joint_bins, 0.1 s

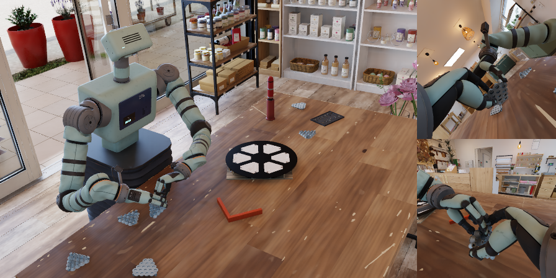R joints 14 30 24 119 102 -97 51, 458 -276 128, 1 72 -70, 99 6 8, 66, tips 13 1 104, 18 76 105, 3 83 105. L joints 65 0 -44 68 103 -47 -40, 460 -265 124, -4 -63 -77, 2 77 -63, 6, tips 13 -25 105, 13 -52 106, 5 -37 62. Torso joints 185. Base. Camera 1355 -1093 1007, -54 69 -48, 81 59 -7

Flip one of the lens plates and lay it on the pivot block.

128 128 128 128 128 128 128 196 128 128 128 128 128 128 128 128 128 128 128 128 128 128 128 128 0 128 127 128 128 129 128 128 128 128 128 128 128 128
